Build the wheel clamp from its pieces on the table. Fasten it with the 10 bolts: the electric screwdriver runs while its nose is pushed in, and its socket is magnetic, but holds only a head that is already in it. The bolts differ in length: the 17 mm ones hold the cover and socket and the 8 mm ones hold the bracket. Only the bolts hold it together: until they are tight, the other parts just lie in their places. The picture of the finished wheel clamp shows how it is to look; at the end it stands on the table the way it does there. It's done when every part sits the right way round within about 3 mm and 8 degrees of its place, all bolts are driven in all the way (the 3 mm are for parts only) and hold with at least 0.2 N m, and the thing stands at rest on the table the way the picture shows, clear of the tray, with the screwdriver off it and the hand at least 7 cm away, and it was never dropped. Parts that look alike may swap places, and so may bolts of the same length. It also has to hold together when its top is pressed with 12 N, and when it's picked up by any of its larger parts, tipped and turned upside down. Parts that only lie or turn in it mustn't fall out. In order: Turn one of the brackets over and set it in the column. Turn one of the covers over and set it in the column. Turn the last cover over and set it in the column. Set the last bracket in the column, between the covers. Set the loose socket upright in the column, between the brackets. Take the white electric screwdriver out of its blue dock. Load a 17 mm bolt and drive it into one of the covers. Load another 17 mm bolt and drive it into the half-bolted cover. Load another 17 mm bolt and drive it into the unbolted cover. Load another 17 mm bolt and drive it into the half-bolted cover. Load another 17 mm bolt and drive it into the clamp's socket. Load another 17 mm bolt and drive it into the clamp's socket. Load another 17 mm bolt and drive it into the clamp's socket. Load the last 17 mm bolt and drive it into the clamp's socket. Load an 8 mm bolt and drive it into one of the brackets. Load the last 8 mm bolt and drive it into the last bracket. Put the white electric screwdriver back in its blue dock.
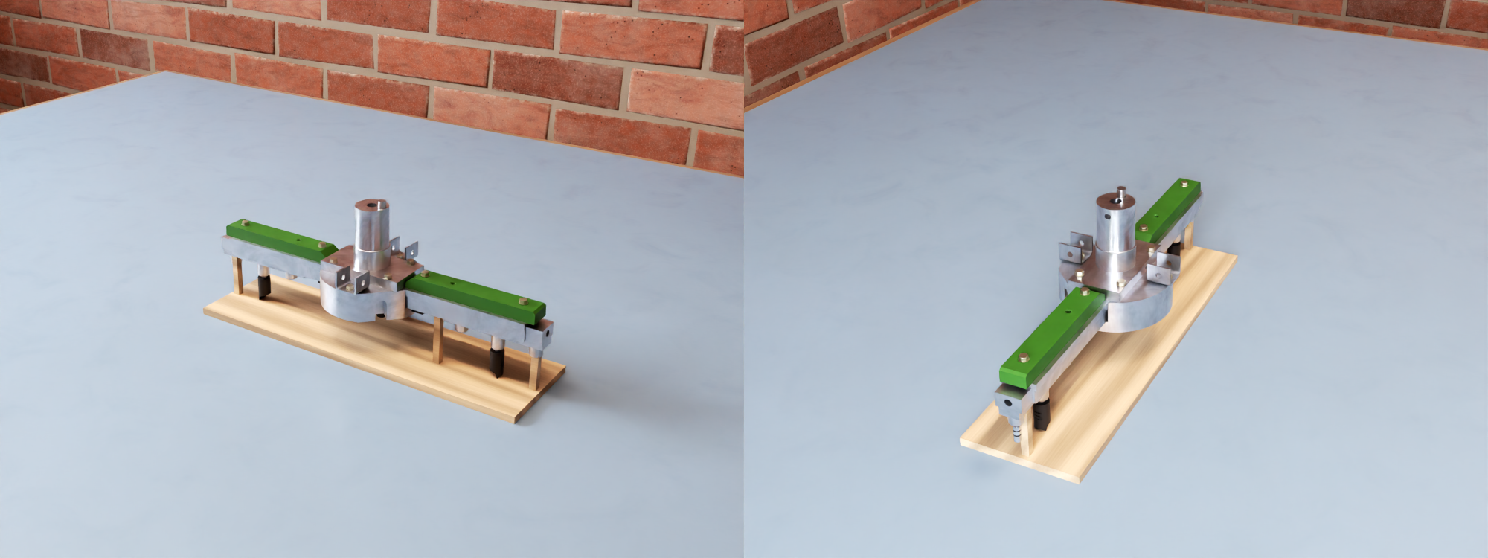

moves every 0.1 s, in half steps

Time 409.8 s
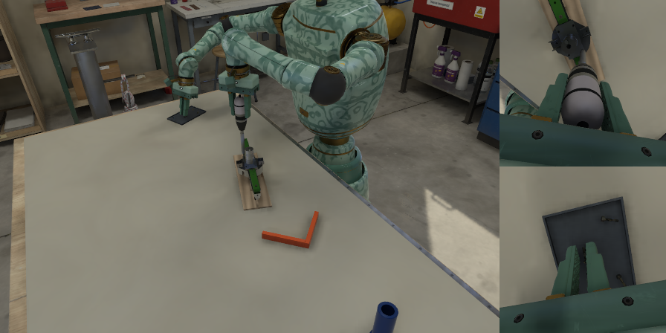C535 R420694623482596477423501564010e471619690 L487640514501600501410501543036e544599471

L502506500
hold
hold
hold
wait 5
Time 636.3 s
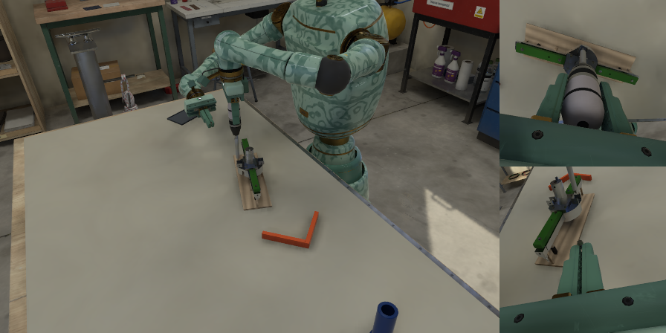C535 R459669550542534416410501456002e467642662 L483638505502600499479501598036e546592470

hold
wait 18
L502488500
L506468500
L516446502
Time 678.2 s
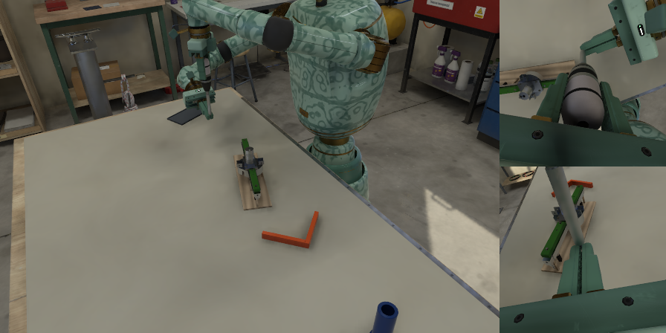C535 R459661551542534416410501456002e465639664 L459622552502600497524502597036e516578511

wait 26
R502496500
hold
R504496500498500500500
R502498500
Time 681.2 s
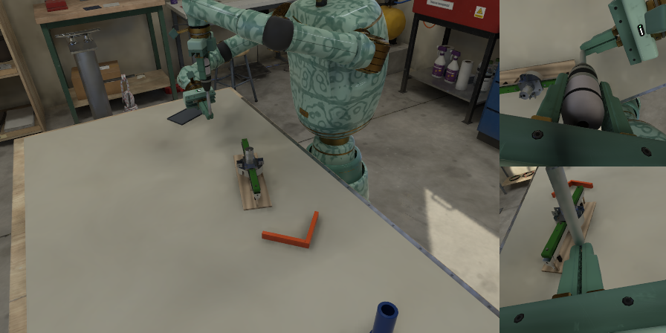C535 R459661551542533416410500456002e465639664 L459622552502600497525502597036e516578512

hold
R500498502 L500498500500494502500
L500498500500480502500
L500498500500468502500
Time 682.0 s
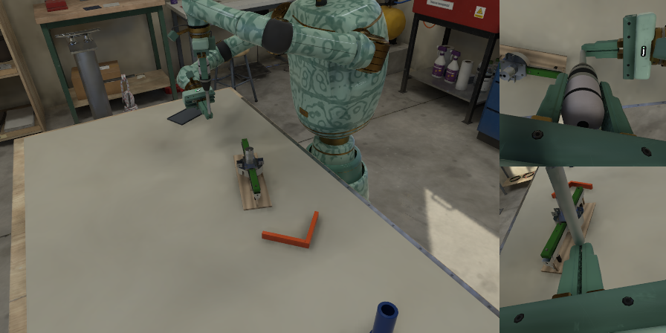C535 R459661551542533416410500456002e465638664 L459621552502600498487502599036e516579511

L502500500498462500500
L500498500500464502500
L502498500500464502500
L502496500498470502500
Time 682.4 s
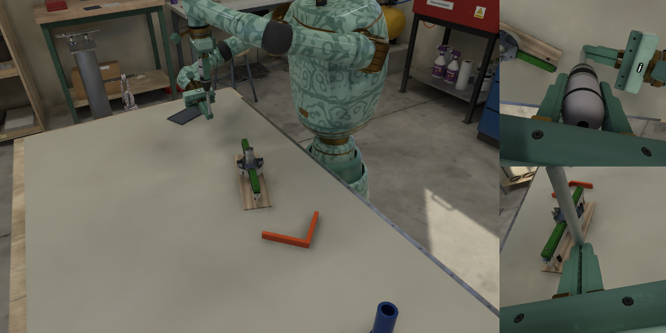C535 R459661551542533416410500456002e465638664 L459622552502600499460502592036e516580511

L502498500498484500500
hold
hold
hold
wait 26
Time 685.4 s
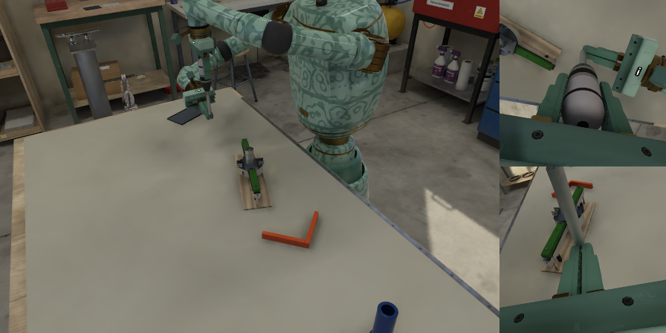C535 R459661551542533416410500456002e465638664 L458622552502600499456502590036e516580511

hold
hold
L502498500500490500500
L502498500498476500500
L502498500498466500500e496510500
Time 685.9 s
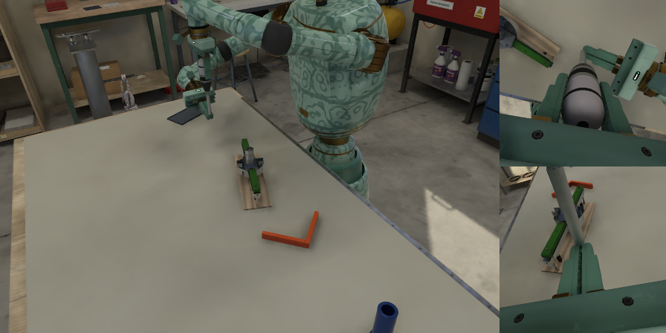C535 R459661551542533415410500456002e465638664 L458622552502600499446502584036e516581511

Re500502500 L502496500498464502500
L500496500500464500500
L504492500498464500500
L504500500498462500500e496514500
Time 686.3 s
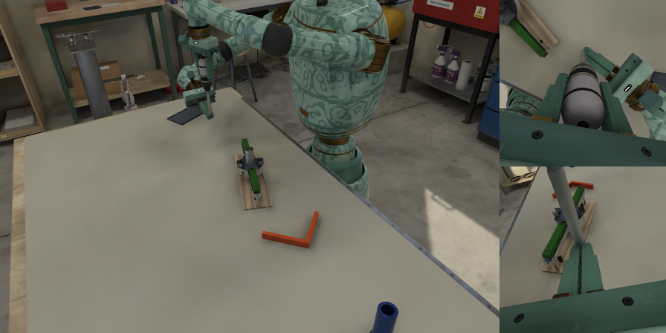C535 R460661551542533415410500455001e466638664 L459622552502600499425502566036e515582511

L500496498498462500500
L500498498498474500500
L504494500498490500500
hold
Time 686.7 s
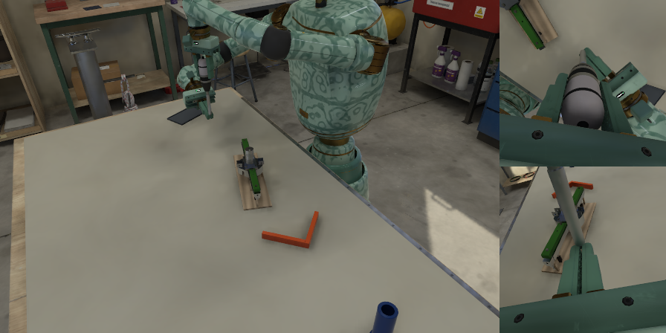C535 R459661551542533415410500455002e465639664 L458622552502600500415502553036e515584511

L502496500498500500500
hold
L502496500
hold
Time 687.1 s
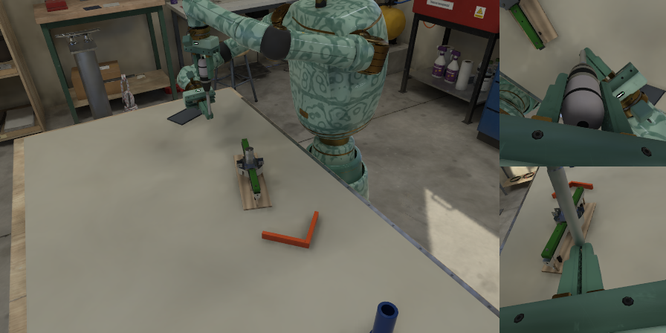C535 R459661551542533415410500456002e465639664 L458622552502600500415502553036e515584511

hold
hold
hold
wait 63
R502500500502500500514
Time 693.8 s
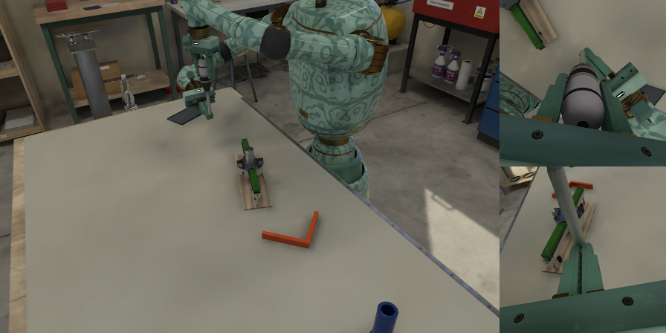C535 R459661551542533415410500456003e465639664 L458622552502600500415502553036e515584511

R502500500502500500508
R500498502500500500500
R496498514
R489500528
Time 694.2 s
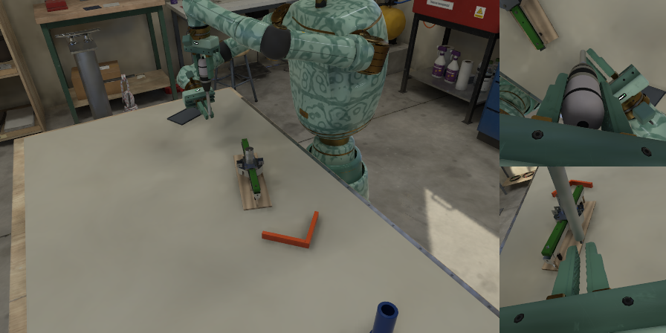C535 R458661553542533416410501456009e465639665 L458622552502600499415502553036e515583511

R487502532
R487502528 L504496498
R492500516 L510496486500498500500
L517498468500494500500
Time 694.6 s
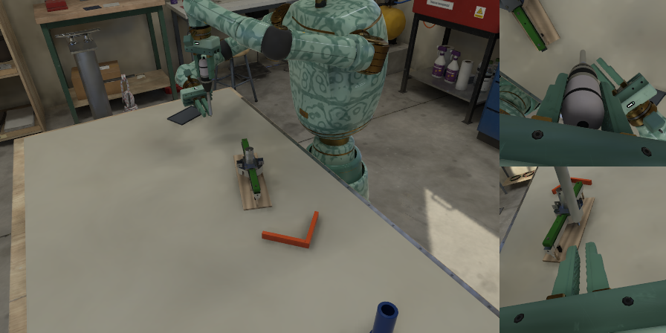C535 R456662558542533416410501456009e466638668 L459622550502600499415502552036e515583509

R502498500 L527498449500492500500
L536498433502490500500
L538498425502490500500
L540498423500490500500
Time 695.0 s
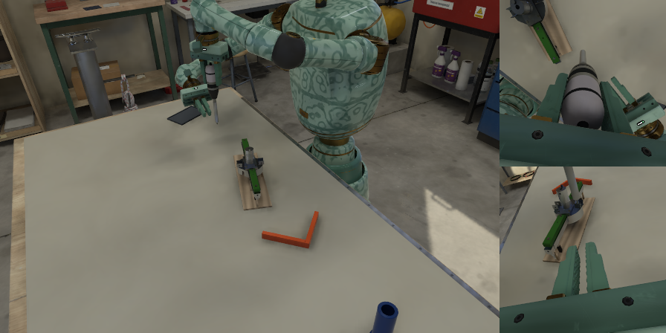C535 R456662557542533416410501456009e466638668 L466622535501600500411501546036e522585495

L540498427500488500500
L538498431500490500500
L530498447500492500500
L519498465500494500500
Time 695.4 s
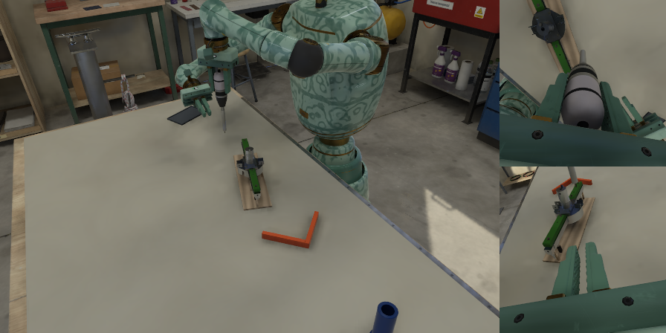C535 R456662557542533416410501456009e466638668 L473622522501600500408501540036e531586483

L511496482
hold
hold
hold
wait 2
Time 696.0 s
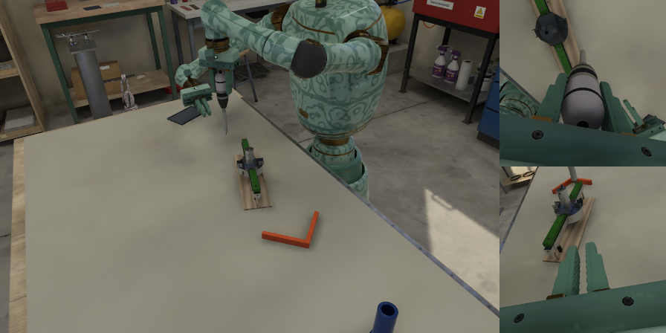C535 R456662557542533416410501456009e466638668 L474622520501600500408501539036e533586482

hold
hold
hold
hold
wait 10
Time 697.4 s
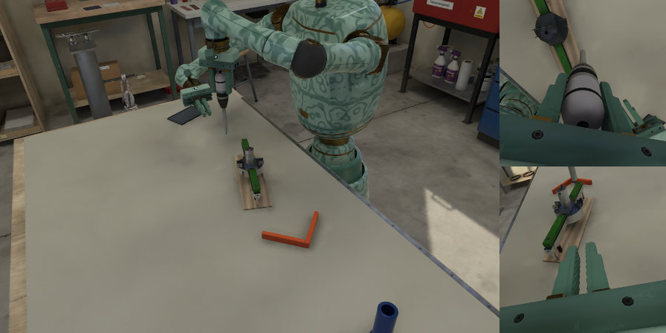C535 R456662557542533416410501456009e466638668 L474622520501600500408501539036e533586482

hold
hold
hold
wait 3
B500503500
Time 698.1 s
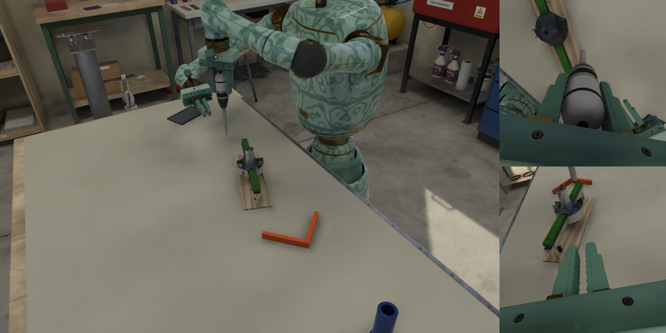C535 R456662557542533416410501456009e466638668 L474622520501600500408501539036e533586482

B500513500
B500526500
B500538500
B500547500
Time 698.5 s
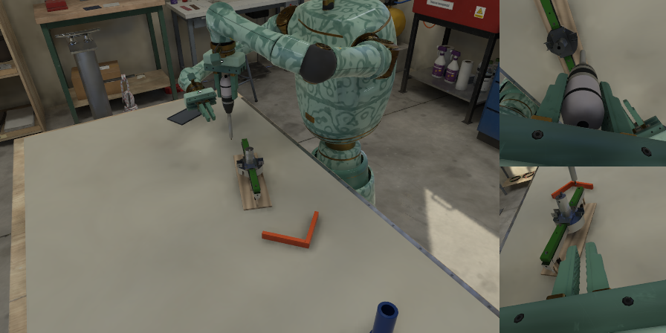C535 R462662546542533416410501456009e471638659 L480622508501600500408501539036e537586472

B500554500
B500557500
B500556500
B500551500
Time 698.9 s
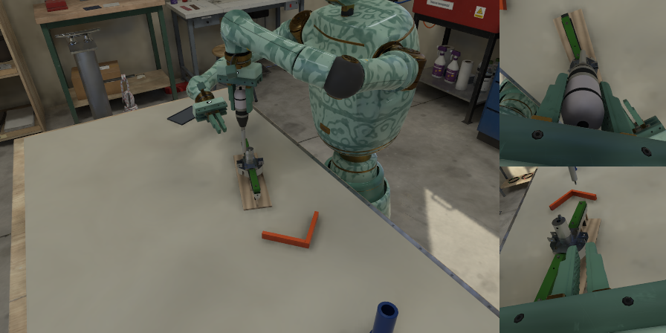C535 R473662524542533416410501456009e481638638 L491622486501600500408501539036e548586451

B500544500
B500533500
B500520500
hold
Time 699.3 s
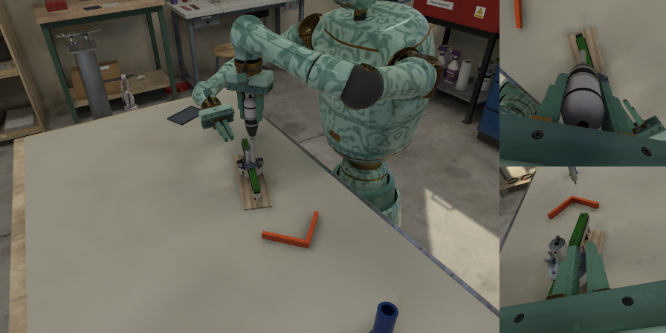C535 R478662513542534416410501456009e488638624 L496622475501600501408501539036e554586438

hold
hold
hold
hold
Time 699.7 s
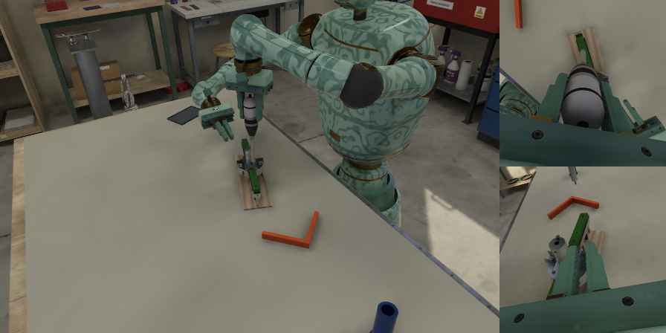C535 R478662513542533416410501456009e488638624 L496622476501600500408501539036e555586438

hold
hold
hold
hold
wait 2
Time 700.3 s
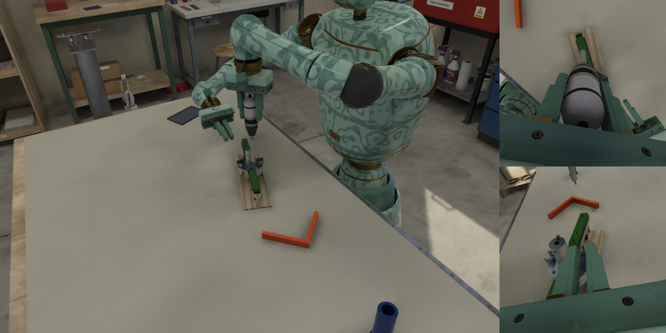C535 R478662513542533416410501456009e488638624 L496622476501600500408501539036e554586438

hold
hold
hold
hold
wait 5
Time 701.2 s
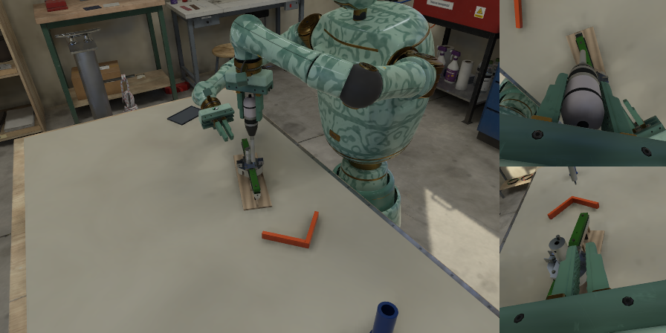C535 R478662513542533416410501456009e488638624 L496622476501600500408501539036e554586438

hold
hold
hold
hold
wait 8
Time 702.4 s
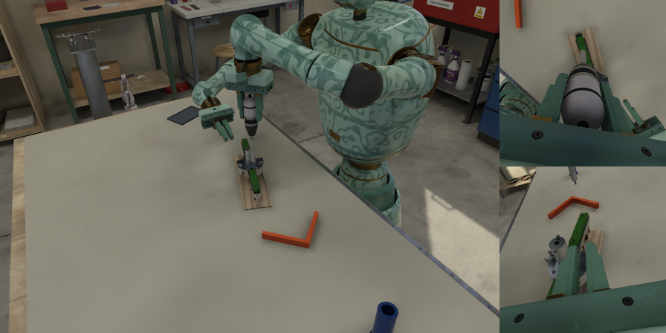C535 R478662513542533416410501456009e488638624 L496622476501600500408501539036e554586438

hold
hold
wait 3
R502500500504504494500
R504500496513508482500
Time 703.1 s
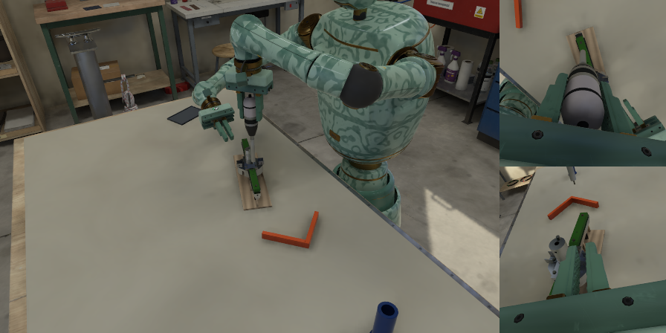C535 R478662513542534416410505458009e488638624 L496622476501600500408501539036e554586438

R506500494521514469500
R506500492529522459500
R508502490533526453500
R508502490535526451527
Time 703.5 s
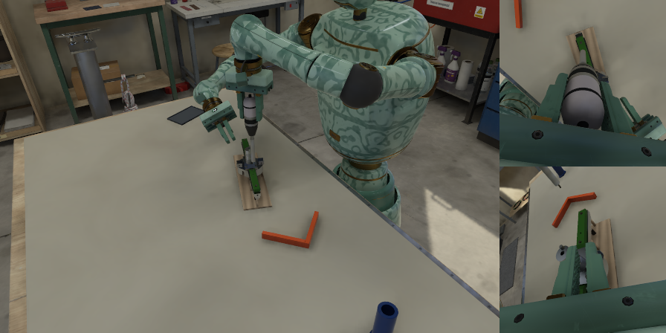C535 R480662511540539417412542478010e486635623 L496622476501600500408501539036e554586438

R508504490537528453500
R508504492539530455500
R508504492539532457500
R508506490541532459500
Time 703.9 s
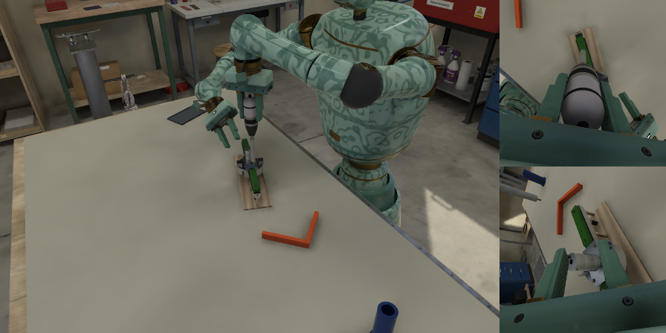C535 R481663509536550421430570513036e484631621 L496622476501600500408501539036e554586438

R508506488545534463500
R508506490547536467500
R508506492547536473500
R510508492549538477500
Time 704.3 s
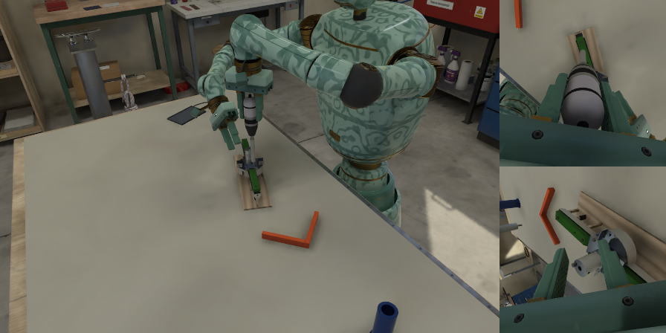C535 R483665507530568433457573553036e480623616 L496622476501600500408501539036e554586438

R508508492552540483500
R508508492554540492500
R506508492554538500500
R506508494556536506500
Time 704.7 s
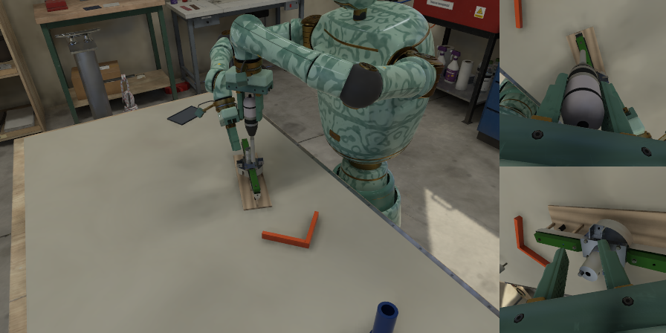C535 R484668505518589457481546587036e476612603 L496622476501600500408501539036e554586438

R506506496558532514500
R506506498557526520500
R506514498549520519500
R506530498538514515500
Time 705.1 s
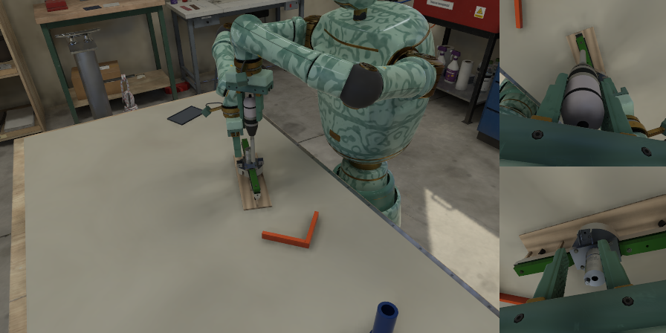C535 R485671504501600493495507600036e478600582 L496622476501600500408501539036e554586438

R504538498522508511500
R504538500510504504500
R502526502
hold
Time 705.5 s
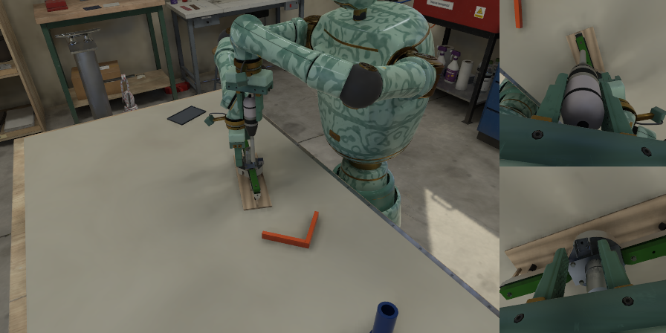C535 R485678505498600500498500600036e480602575 L496622476501600500408501539036e554586438

R502500500
hold
hold
hold
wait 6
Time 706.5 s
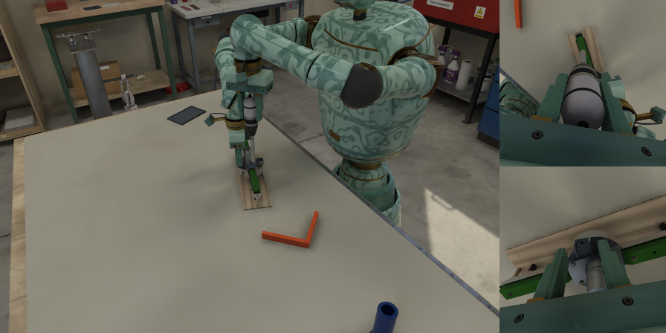C535 R485678504498600500498500600036e480602575 L496622476501600500408501539036e554586438

hold
hold
hold
hold
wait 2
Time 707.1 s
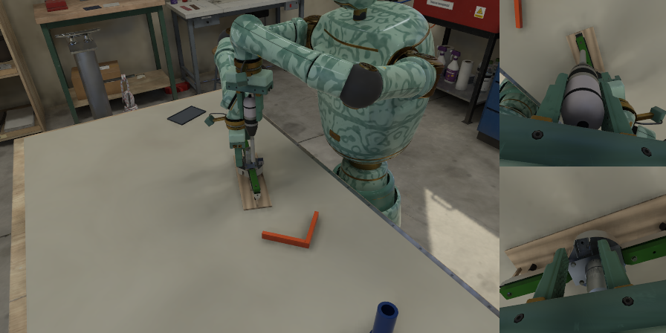C535 R485678504498600500498500600036e480602575 L496622476501600500408501539036e554586438

hold
hold
hold
hold
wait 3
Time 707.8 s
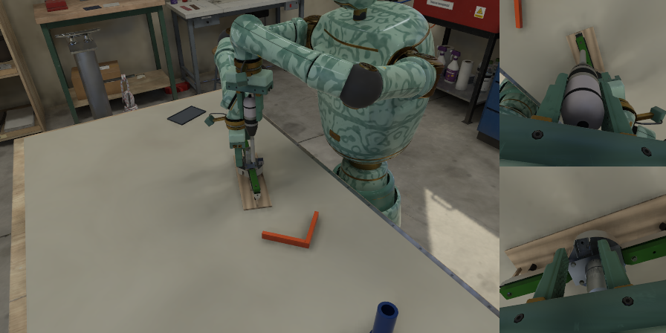C535 R485678504498600500498500600036e480602575 L496622476501600500408501539036e554586438

hold
hold
hold
hold
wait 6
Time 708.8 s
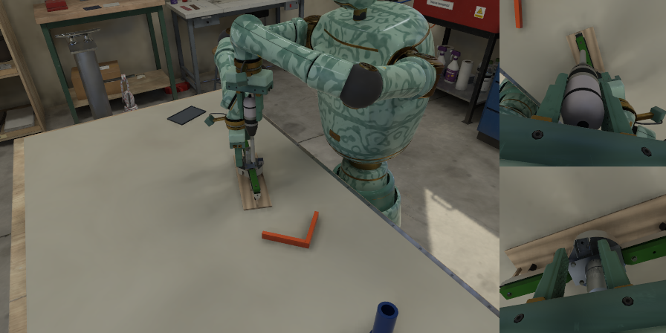C535 R485678504498600500498500600036e480602575 L496622476501600500408501539036e554586438

hold
hold
hold
hold
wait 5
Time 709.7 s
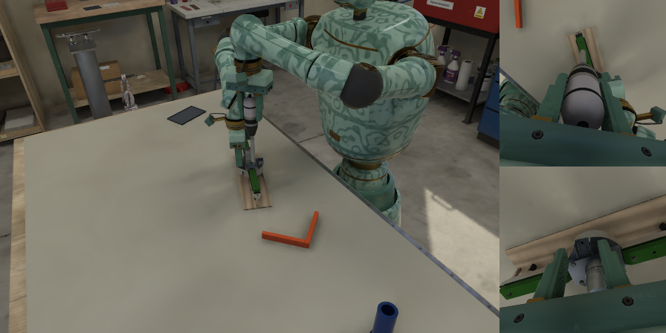C535 R485678504498600500498500600036e480602575 L496622476501600500408501539036e554586438

hold
hold
hold
hold
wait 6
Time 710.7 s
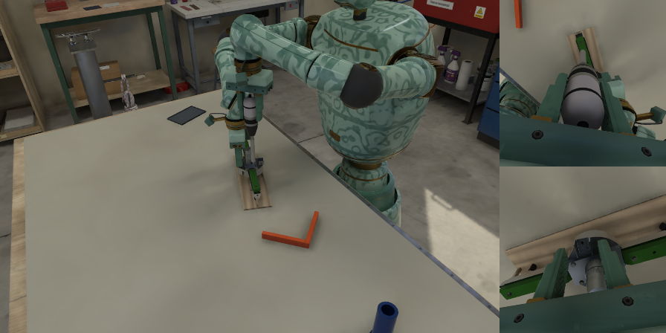C535 R485678504498600500498500600036e480602575 L496622476501600500408501539036e554586438

hold
hold
hold
hold
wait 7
